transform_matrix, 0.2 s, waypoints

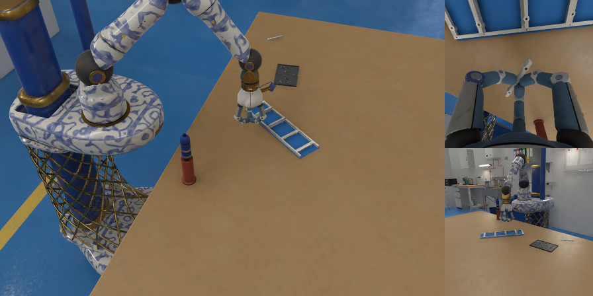R 494 218 61, 4 -1 -100, 32 -95 2, 4, tips 0 -12 131, 8 5 130, -8 5 130. Base. Camera 785 -878 1056, -24 67 -71, 94 33 -1
matrix: 0.948 0.316 0.035 0.494 0.316 -0.949 -0.010 0.218 0.030 0.021 -0.999 0.061; gripper: 0.004; thumb: 0.000 -0.012 0.131; index: 0.008 0.005 0.130; middle: -0.008 0.005 0.130
base: 0.000 0.000 0.000

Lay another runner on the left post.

matrix: 0.866 0.498 0.040 0.488 0.499 -0.867 -0.011 0.269 0.029 0.030 -0.999 0.060; gripper: 0.000; thumb: 0.000 -0.007 0.128; index: 0.007 0.001 0.129; middle: -0.008 0.001 0.129
